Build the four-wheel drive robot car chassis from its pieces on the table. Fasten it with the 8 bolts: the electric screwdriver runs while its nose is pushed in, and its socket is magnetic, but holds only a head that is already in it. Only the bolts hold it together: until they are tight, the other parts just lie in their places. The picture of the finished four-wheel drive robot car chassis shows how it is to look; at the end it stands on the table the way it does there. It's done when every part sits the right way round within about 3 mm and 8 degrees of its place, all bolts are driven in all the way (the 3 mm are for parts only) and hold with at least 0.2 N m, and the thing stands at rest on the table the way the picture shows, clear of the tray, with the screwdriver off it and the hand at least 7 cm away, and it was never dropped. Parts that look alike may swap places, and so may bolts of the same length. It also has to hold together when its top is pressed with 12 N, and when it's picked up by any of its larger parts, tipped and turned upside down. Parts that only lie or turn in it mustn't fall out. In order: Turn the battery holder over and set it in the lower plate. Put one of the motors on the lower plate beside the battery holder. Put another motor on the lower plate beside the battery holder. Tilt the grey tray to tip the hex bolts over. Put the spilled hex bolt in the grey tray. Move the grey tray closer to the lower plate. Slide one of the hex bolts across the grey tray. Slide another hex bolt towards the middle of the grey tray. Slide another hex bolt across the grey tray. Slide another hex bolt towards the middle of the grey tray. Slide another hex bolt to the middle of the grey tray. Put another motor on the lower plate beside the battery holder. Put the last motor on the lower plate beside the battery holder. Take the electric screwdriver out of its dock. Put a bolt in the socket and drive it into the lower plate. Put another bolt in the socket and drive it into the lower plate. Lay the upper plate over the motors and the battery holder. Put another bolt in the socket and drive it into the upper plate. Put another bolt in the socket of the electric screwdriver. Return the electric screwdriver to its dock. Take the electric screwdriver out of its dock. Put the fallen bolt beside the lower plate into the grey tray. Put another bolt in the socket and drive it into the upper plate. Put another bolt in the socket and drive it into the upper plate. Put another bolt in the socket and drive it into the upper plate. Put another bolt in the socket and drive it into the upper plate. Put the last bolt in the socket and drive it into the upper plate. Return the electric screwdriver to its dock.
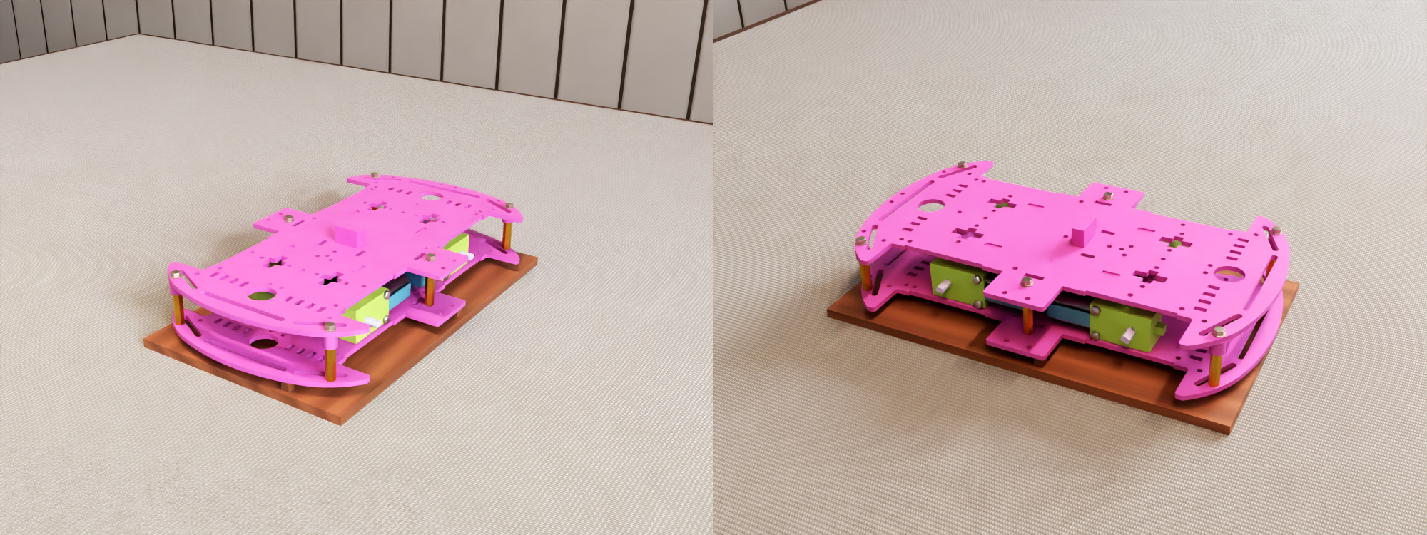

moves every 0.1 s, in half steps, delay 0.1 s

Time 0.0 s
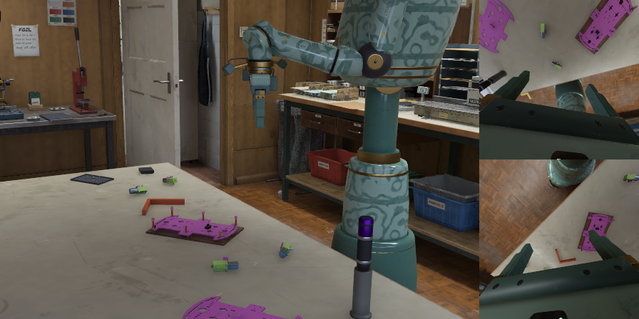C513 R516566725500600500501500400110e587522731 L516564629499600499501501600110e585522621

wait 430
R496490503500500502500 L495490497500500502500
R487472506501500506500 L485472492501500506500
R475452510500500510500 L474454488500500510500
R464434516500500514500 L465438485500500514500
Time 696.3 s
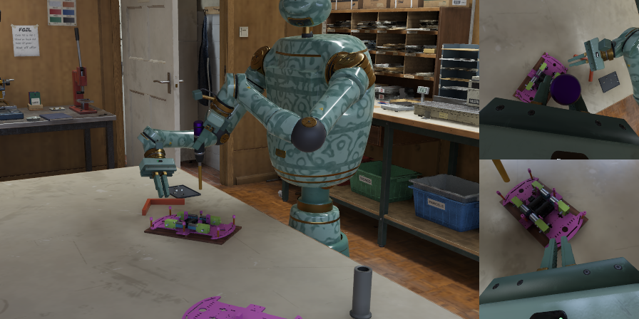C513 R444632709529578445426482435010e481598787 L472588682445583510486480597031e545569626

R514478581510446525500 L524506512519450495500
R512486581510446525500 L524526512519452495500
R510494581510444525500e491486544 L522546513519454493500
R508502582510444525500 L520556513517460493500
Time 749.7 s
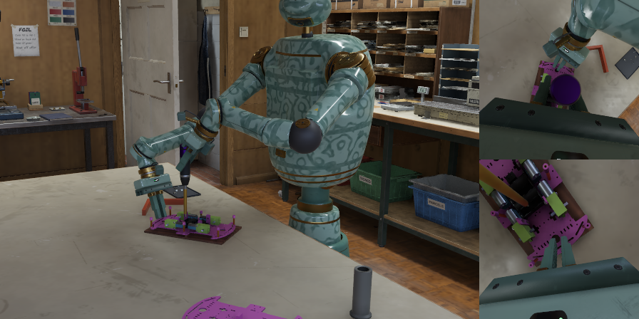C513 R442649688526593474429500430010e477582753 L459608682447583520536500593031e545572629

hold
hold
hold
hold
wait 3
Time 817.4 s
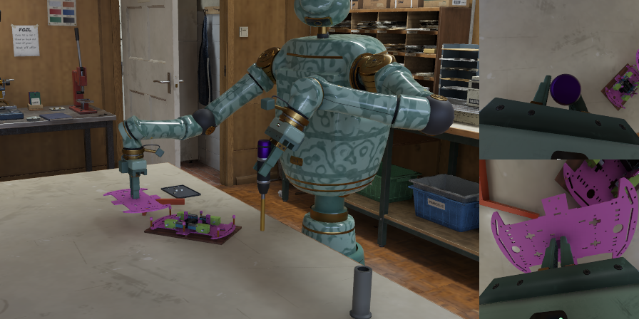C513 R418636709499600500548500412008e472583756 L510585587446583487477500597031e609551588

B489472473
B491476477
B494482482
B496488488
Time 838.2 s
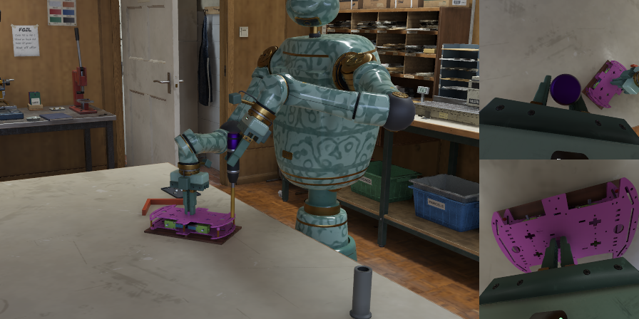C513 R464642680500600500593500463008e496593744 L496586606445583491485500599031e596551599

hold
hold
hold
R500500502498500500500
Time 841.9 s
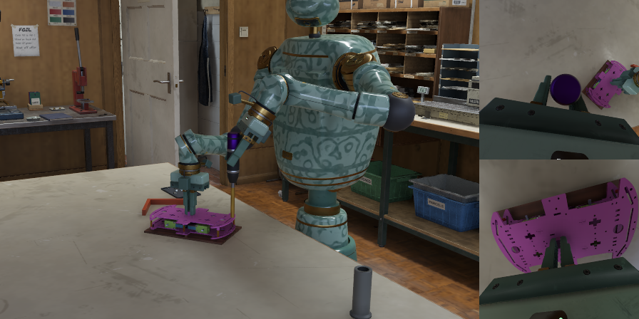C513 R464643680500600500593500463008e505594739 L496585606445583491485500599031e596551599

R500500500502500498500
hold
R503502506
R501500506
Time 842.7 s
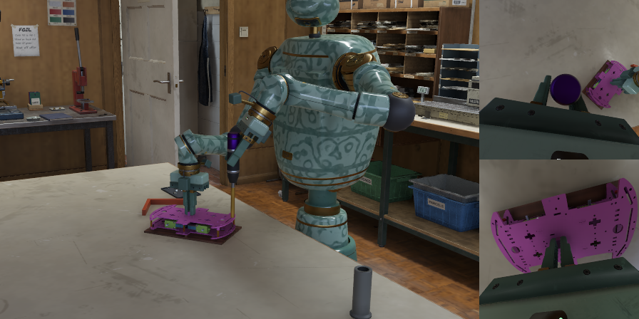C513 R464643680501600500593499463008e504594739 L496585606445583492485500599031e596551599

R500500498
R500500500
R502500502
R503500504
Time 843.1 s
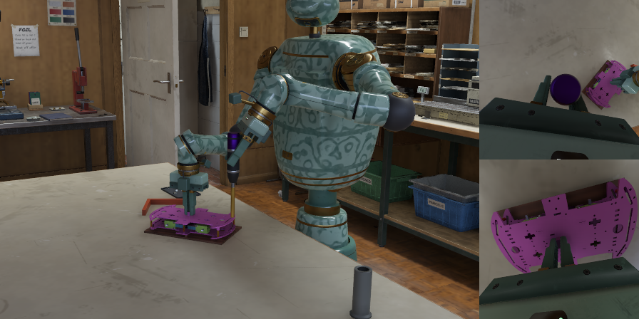C513 R464643680501600501593499463008e504594739 L496586606445583492485500599031e596551599

R503500506
hold
R500500500
R499500496
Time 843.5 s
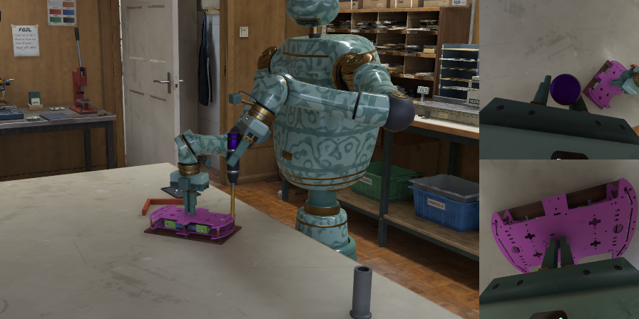C513 R464643681501600501593499463008e505594739 L496585606445583492485500599031e596551599

hold
R502500498
R502500500
R504500501
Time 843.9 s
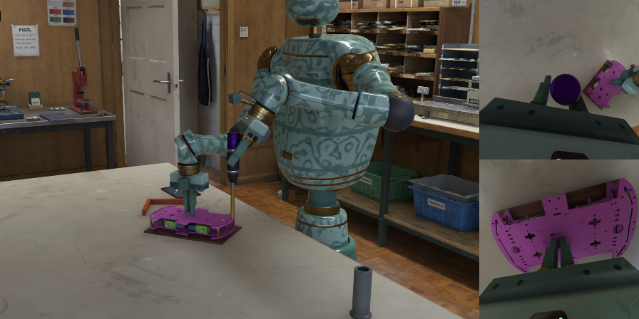C513 R464643680501600501593500463008e505594738 L496586606445583492485500599031e596551599

R505500503
R503500504
hold
R500500500
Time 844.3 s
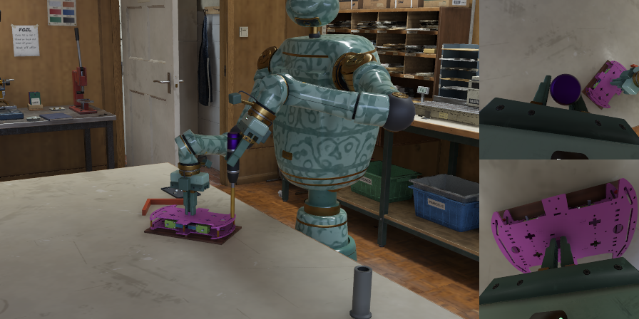C513 R465643680501600501593500463008e505594739 L496585606445583492485500599031e596551599

R498500498
R497500496
hold
R500500502
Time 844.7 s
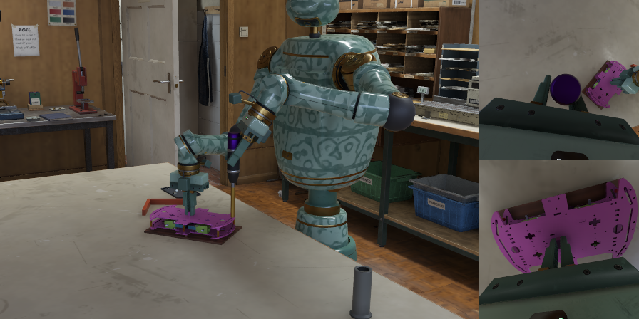C513 R464643680501600501593499463008e504593738 L496585606445583491485500599031e596551599

R501500504
R501500506
hold
R500500502
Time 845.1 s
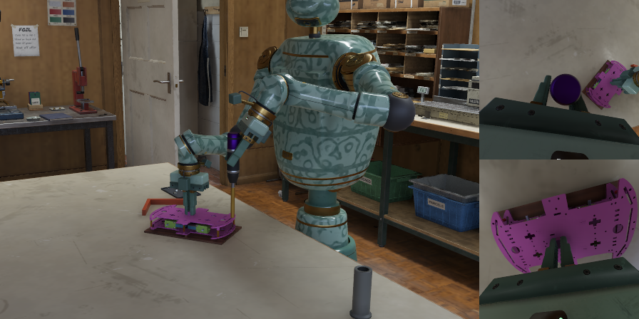C513 R464643681501600501593499463008e505594739 L496586606445583492485500599031e596551599

R498500498
R497500496
hold
hold
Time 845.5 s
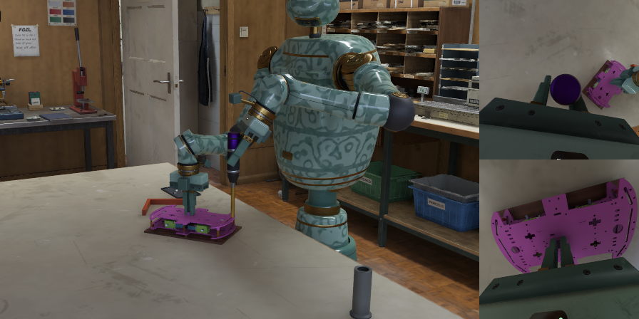C513 R464643680501600501593499463008e504593738 L496585606445583491485500599031e596551599

R502500502
R503500504498500500500
R503500504
R503500504
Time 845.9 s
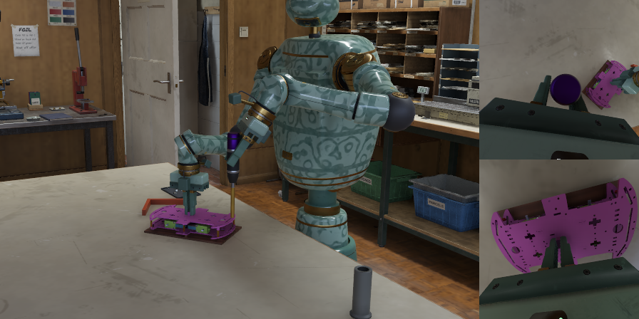C513 R464643680501600500593499463008e505594739 L496586606445583492485500599031e596551599

R502500502
R502500498
R501500496
R501500496
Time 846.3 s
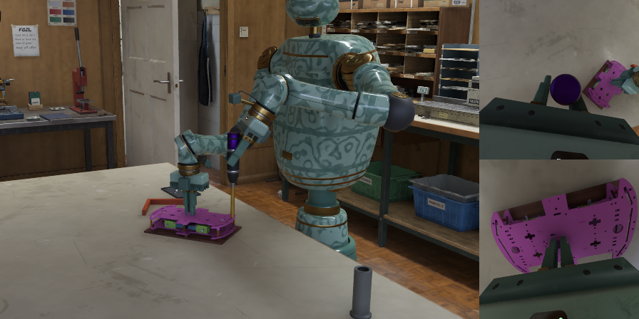C513 R464643680501600500593499463008e505594739 L496585606445583491485500599031e596551599

R502500500
R502500502498500502500
R500502502
hold
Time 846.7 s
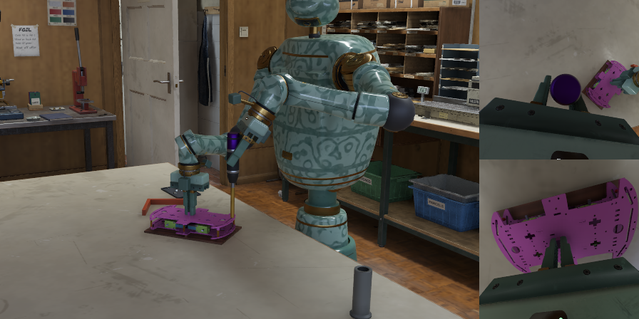C513 R464643680500600500593500463008e505594739 L496586606445583492485500599031e596551599

R500500502
hold
hold
hold
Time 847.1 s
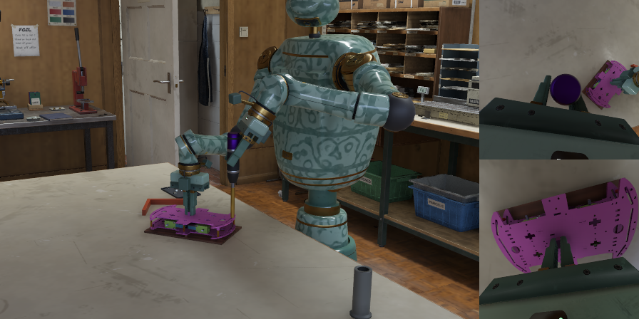C513 R464643680500600500593500463008e505594739 L496585606445583492485500599031e596551599

hold
hold
hold
hold
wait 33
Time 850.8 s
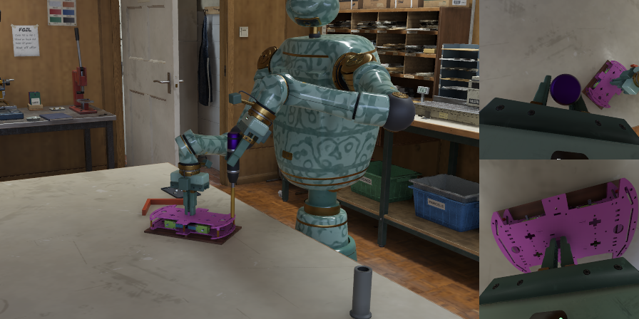C513 R464643680500600500593500463008e505594739 L496585606445583492485500599031e596551599

R500500500498500500515
hold
hold
hold
R502490502e493498505
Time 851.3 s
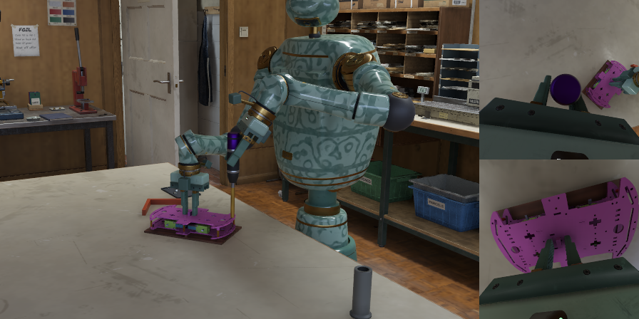C513 R464643680500600499593500463023e505595739 L496586606445583492485500599031e596551599

R502474502e489496506
R500458502e486494502
R500446500e482492499
R500444498e481488497
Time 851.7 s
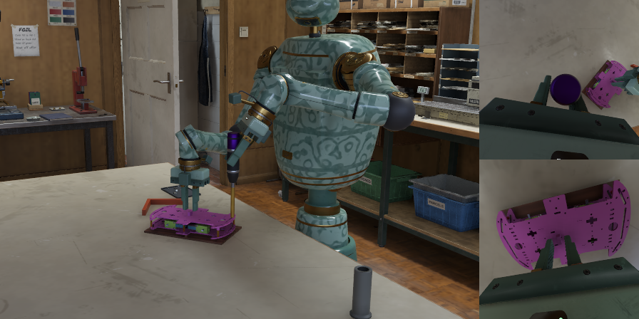C513 R464635680499600499593500463023e502594740 L496586606445583492485500599031e596551599

R500452500e483488496
R498466502
R500486502
R502496500
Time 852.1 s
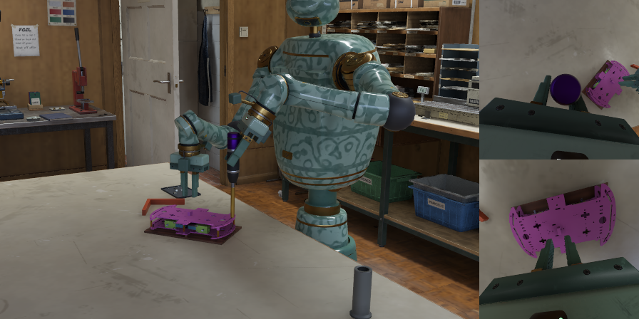C513 R464628680500600499593500463023e500592740 L496586606445583492485500599031e596551599

hold
hold
hold
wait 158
R498500510500498500500e488504514 L500498512502498500500
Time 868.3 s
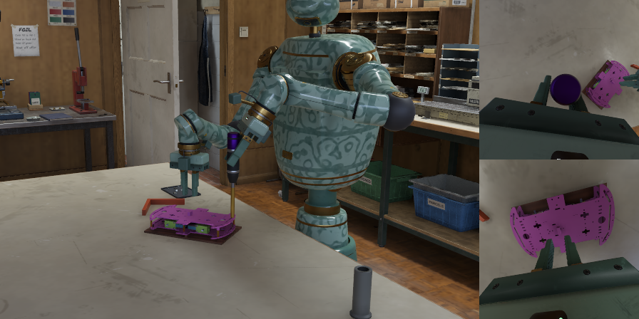C513 R464628680500600499593500463023e500592740 L496586606445583492485500599031e596551599

R493506533500492500500e479512536 L495502533504494499500
R484510557500488500503 L487506559506492501500
R480514578500482500500 L480510578510488500500
R475516591500480500494 L479514588512486500500
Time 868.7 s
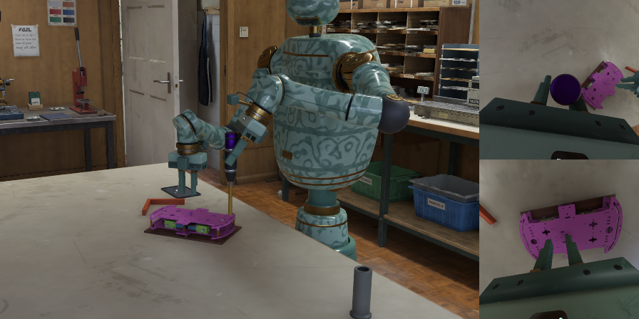C513 R460630694499600499597500474026e498597750 L493588620446584493477494597031e590554599

R476516593502480500500 L479514590512486500500
R476516595502478500500e489524576 L479514590512486498500
R476516593500478500500e470512596 L480514592512486498500
R476518593500478500497e458496610 L480516596512486500500
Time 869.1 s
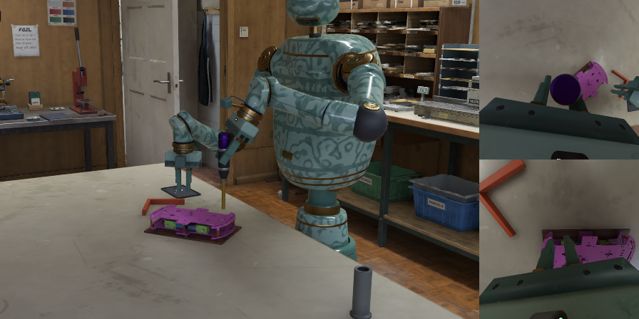C513 R456633712499600499599501488020e495602769 L489592638447585494468486594031e576560602

R476520593502478498507e465488604 L482512594512484500500
R478518592502478498500 L484512592512484500500
R480518592500478500500 L480512592512486500500
R480518592500478500500 L478512594514486500500
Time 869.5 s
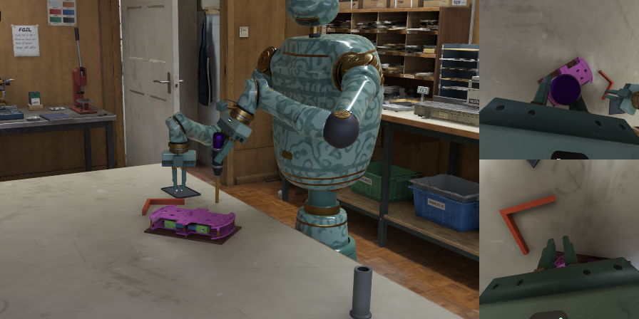C513 R450638733500600500600500506017e492601790 L484595659448585495457478587031e560565609

R478518592500480500500 L480510594514486500500
R475518591500480500497e516494562 L482510592512486500500
R477518588502478500500 L481512590512484500500
R477518588502478500500 L481514590512484500500
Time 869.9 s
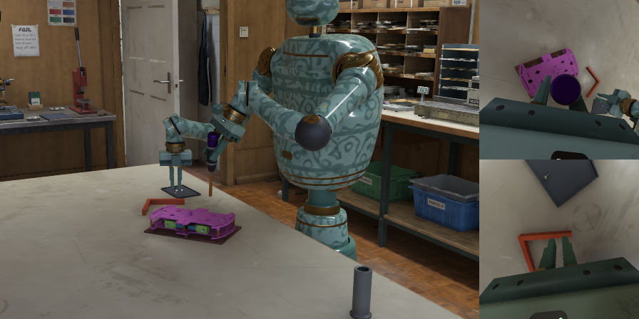C513 R445642753500600500598500522014e495599804 L479598680448586497447470579031e545569621

R475520591500478500500e514488552 L483514588512486500500
R476520593500478500497 L487510575510490500500
R479518590500478500507 L490506554508492501500
R481514588500480500500 L495504533
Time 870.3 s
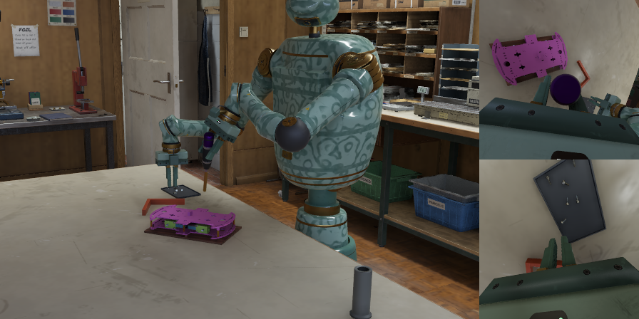C513 R439647776501600499592500540011e498595816 L475601697449586499439464571031e536572633

R479512586500480500500e512484539 L498500514502498500500
R481508576500482502500
R486506555502486502500
R491504534502492500500
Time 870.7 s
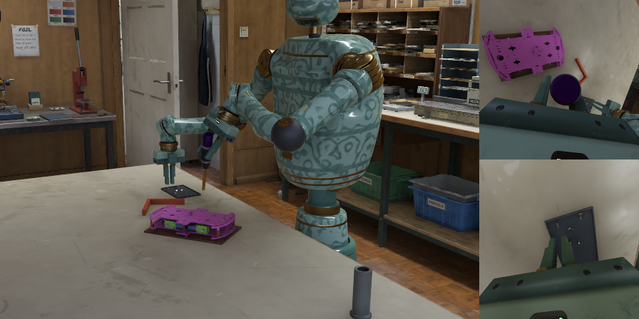C513 R435649789500600500586500550011e499592823 L475601698449586499439464571031e535573635

hold
hold
hold
hold
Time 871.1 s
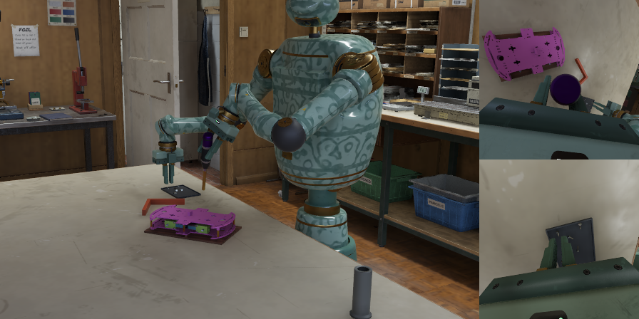C513 R435649791501600500586500551011e499592824 L475601698449586499439464571031e535573635

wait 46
R500502500500498500500
R500514500500496500500
R502524498500494502500
R502522498
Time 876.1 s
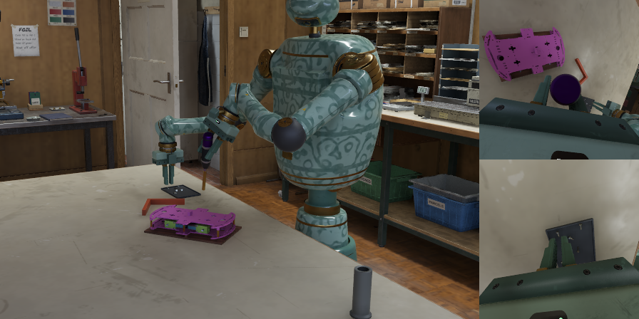C513 R435652791500600500584500554011e500593823 L475601698449586499439464571031e535573635

R502516500
R502512500
R502510500
hold
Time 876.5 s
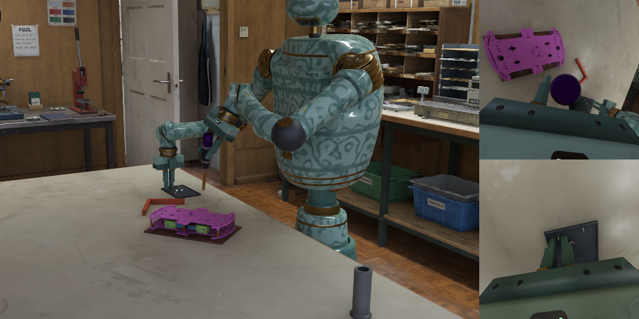C513 R435655791500600500584500554011e500593822 L475601698449586499439464571031e535573635

hold
hold
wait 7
R502498502500500500497
R502498502500500500507
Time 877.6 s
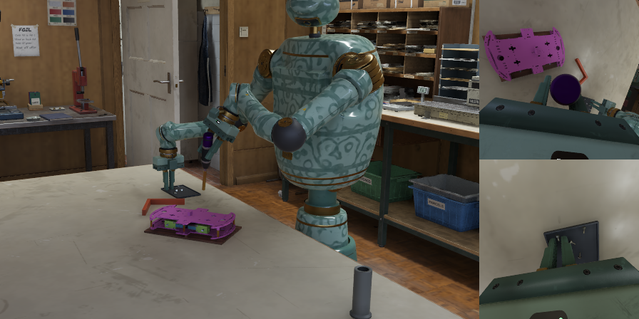C513 R435655791500600500584500554009e500593822 L475601698449586499439464571031e535573635

R500498500500500500507
R500498500500500500506
hold
R500498502
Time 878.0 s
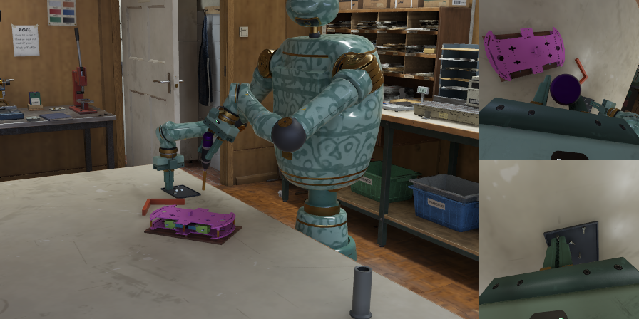C513 R435655791500600500584500554004e500593822 L475601698449586499439464571031e535573635

R499498504
R497498507
R497500505
hold
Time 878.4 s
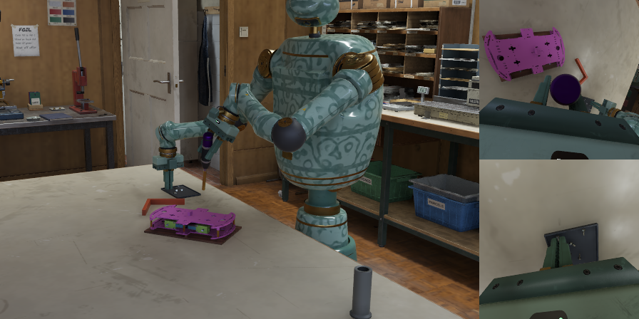C513 R434655792500600500584500554004e500593822 L475601698449586499439464571031e535573635

hold
R502498500498500500497
hold
R500496502500500500500
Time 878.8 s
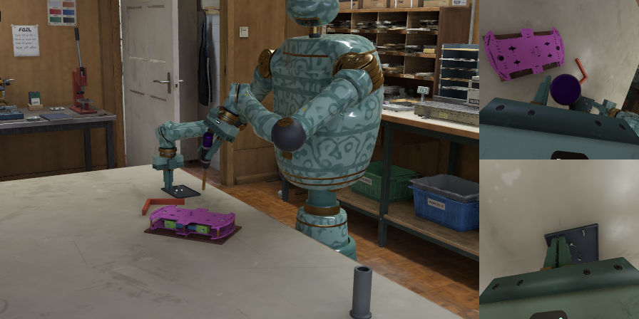C513 R434655792500600499584501554002e500593823 L475601698449586499439464571031e535573635

R500488502
R500478500e498498502
R500470500500500500507
R502466498
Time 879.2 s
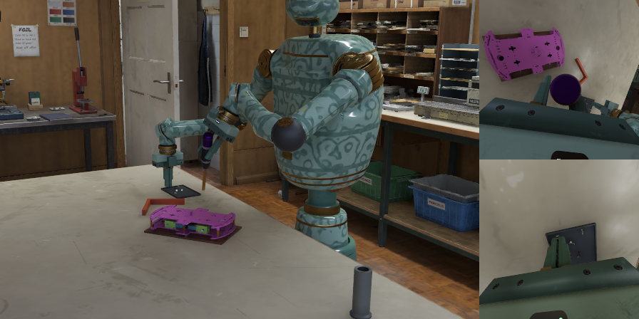C513 R434651792500600500584501554002e500592824 L475601698449586499439464571031e535573635

R502470500
R502478500
R502488500
R500496500
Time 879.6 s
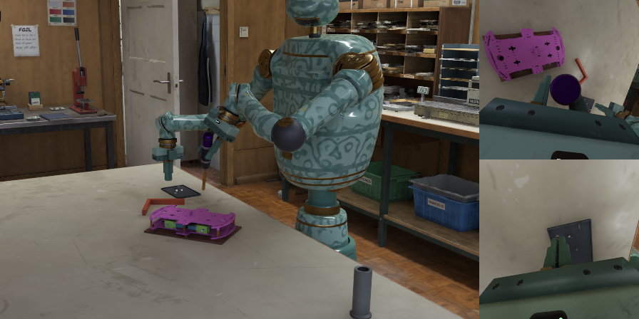C513 R434646792500600500584500554003e499590826 L475601698449586499439464571031e535573635

hold
hold
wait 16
R503498495500506498490 L502498500
R511498480495524495500 L504500497
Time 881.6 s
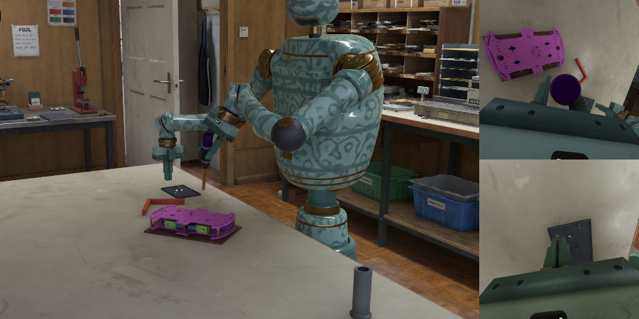C513 R434646791500600499585500553002e499590825 L475601698449586499439464571031e535573635

R519498467489542492500 L503502495
R522496460486552490500e508512487
R522496456486556490500
R522498456486556488500
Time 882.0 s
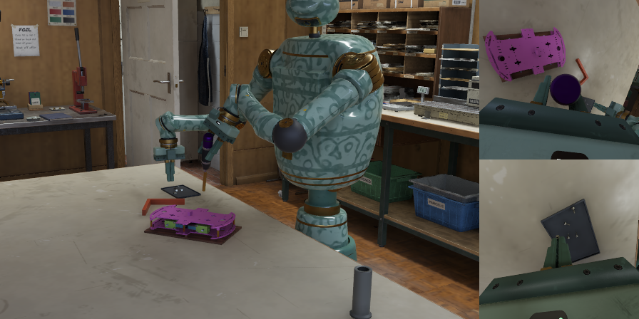C513 R438645784505599490597498523002e500593823 L475602697449586499439464571031e536573634

R524498456486556488500
R526498456486558486500 L502498500
R524498456485556484500e515516492
R522498456487556482500
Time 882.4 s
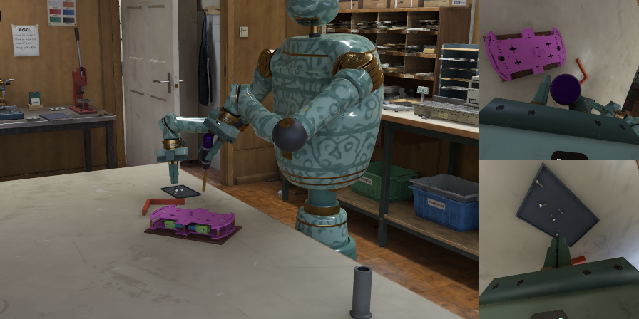C513 R444645773508597476596486475002e503595822 L475602697449586499439464571031e536573634

R522496458489554479500
R522494456488554477500e511512490
R522494456488554476500
R522496456488552476500
